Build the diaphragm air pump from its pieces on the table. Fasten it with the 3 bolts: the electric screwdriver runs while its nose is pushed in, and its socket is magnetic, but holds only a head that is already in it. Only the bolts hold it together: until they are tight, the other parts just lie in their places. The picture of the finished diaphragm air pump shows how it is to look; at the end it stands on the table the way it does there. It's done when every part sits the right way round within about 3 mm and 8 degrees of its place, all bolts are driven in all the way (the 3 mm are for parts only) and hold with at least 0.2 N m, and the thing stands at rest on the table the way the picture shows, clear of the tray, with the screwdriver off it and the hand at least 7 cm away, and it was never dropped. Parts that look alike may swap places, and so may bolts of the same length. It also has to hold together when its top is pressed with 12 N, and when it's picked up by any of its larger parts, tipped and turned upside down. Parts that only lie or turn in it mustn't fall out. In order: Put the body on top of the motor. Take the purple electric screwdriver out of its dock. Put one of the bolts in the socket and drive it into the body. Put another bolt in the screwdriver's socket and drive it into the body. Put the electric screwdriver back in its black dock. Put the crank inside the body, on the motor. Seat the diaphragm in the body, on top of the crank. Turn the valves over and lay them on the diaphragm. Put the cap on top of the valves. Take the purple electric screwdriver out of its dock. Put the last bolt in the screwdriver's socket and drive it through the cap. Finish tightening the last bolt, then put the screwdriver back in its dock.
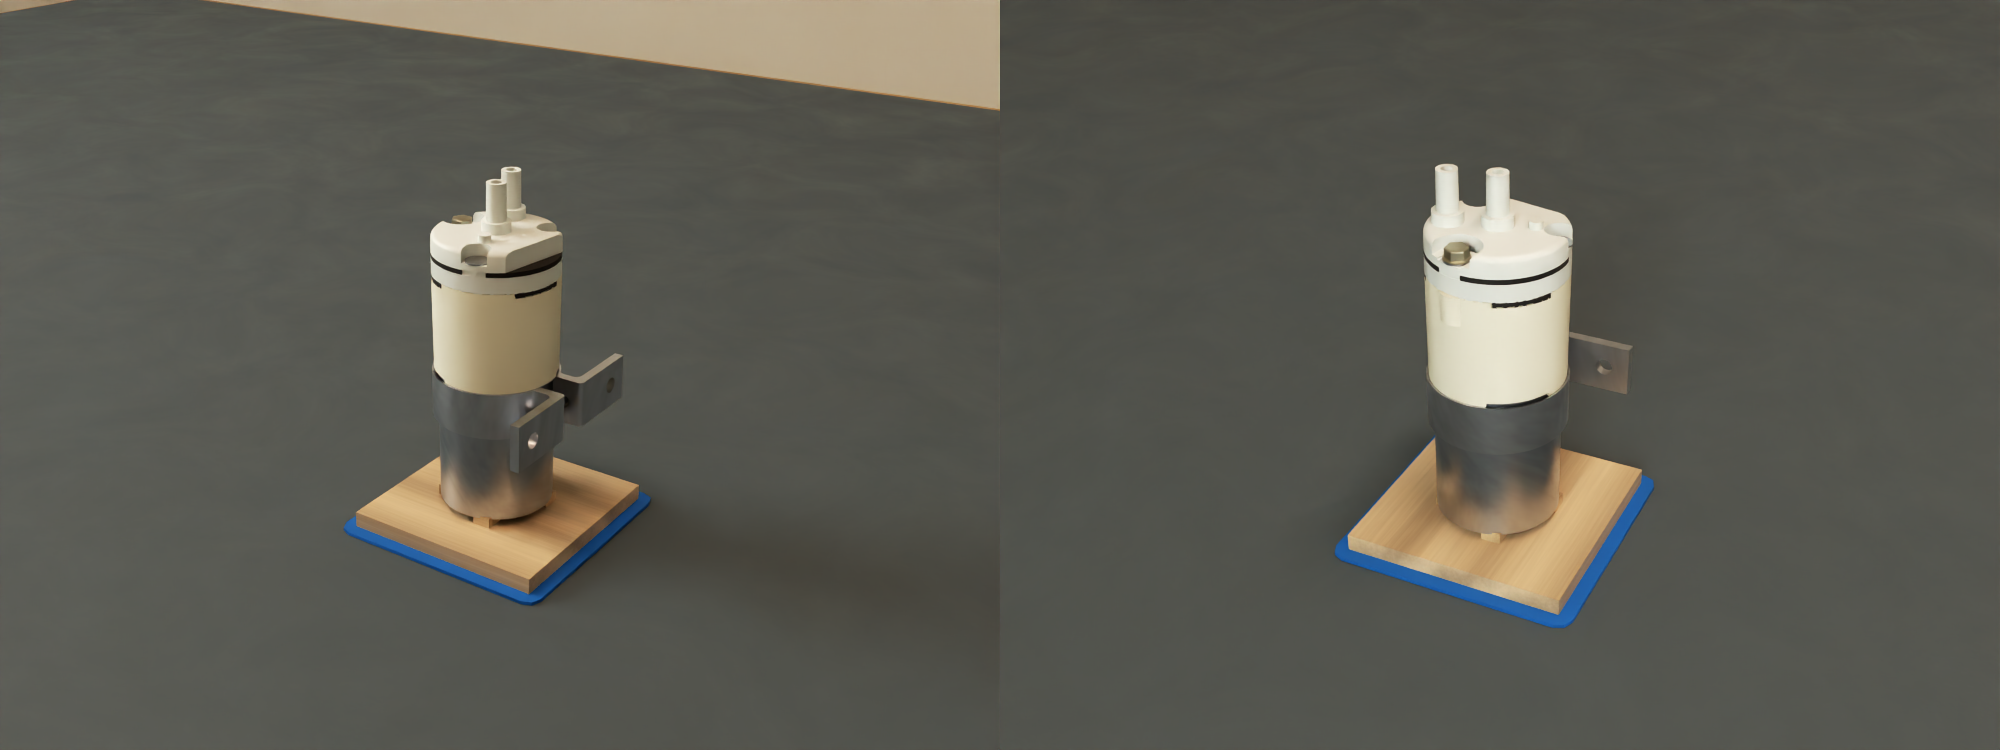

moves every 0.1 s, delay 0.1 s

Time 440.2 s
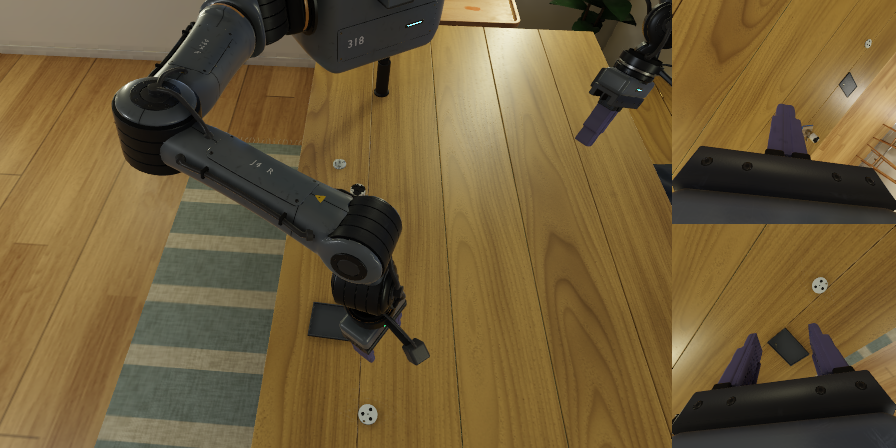C554 R516680316515599504436512424060e445595356 L615650401468591473417459462000e659587491

R501536461496488509500
R500530467497490508500
R501522475497492506500
R500513486498495503500
R500505495
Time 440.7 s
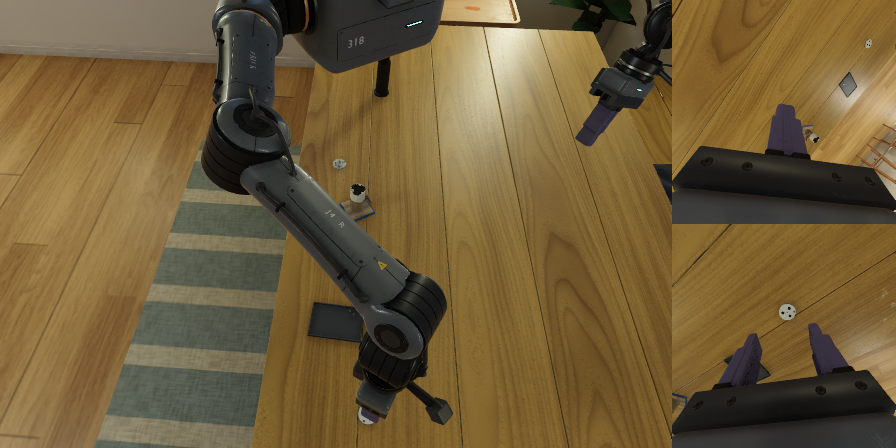C554 R516695299501600500451500413060e470602353 L615650401468591473417460462000e659587491

hold
hold
hold
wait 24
R500503501500500500490
R499510501500501501500
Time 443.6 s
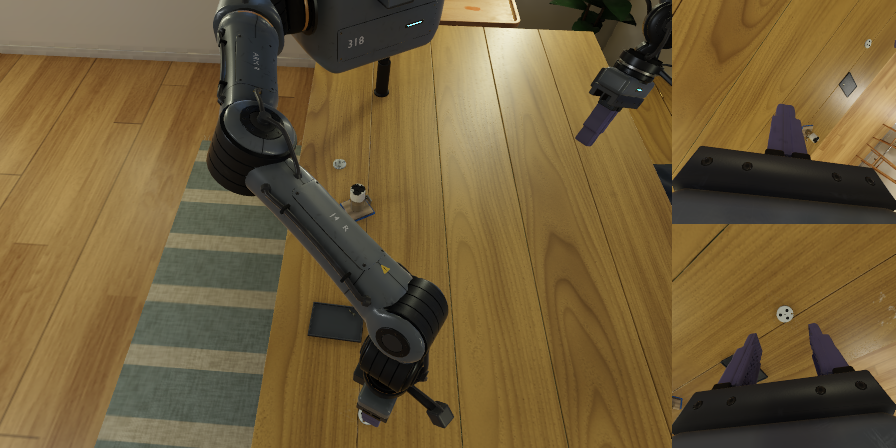C554 R516696299500600500452500413060e472602353 L615650401468591473417459462000e659587491

R498518502500502501500
R498524503500502500500
R497528503500503500500
R496530503500503500500
R496530502499503500500
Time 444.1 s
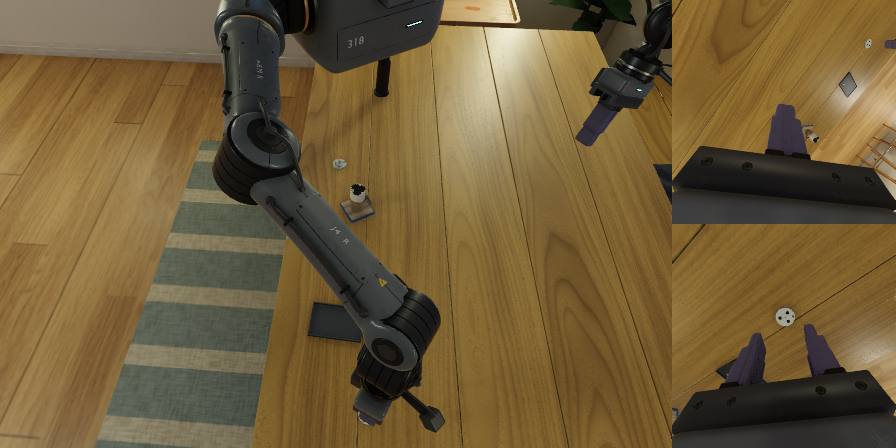C554 R515706300499600500448500414050e473609353 L615650401468591473417459462000e659587491

R496529501499503500500
R497526502500503500500
R498520501
R498512500500501500500
hold
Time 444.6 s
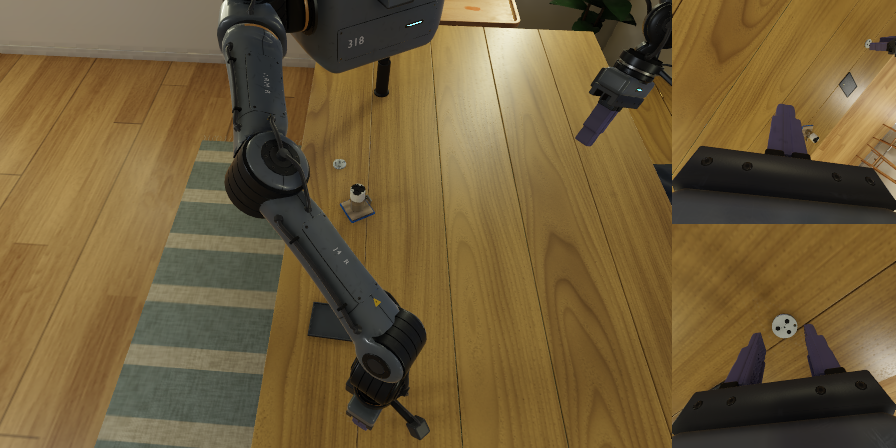C554 R513721301499600500444499417050e475618355 L615650401468591473417459462000e659587491

hold
hold
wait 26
R501503500
R501507500500500499500
R500510500
